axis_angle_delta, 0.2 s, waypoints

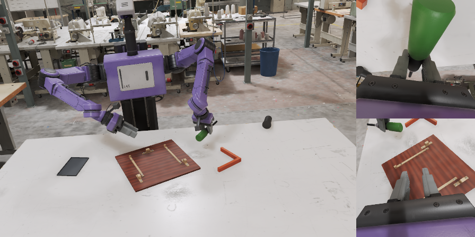R 568 -59 917, 14 80 -59, 98 -17 0, 30. L 494 305 827, -33 28 -90, -65 -76 0, 31. Base. Camera 1825 -63 1562, -89 15 -43, 20 98 -7

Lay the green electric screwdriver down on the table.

right position: -0.1 -0.1 -0.1; rotation: -0.40 0.11 0.91 0.2
left position: -0.2 0.2 -3.8; rotation: 0.71 0.61 -0.35 0.8; gripper: 0.0
base: 0.0 0.0 0.0
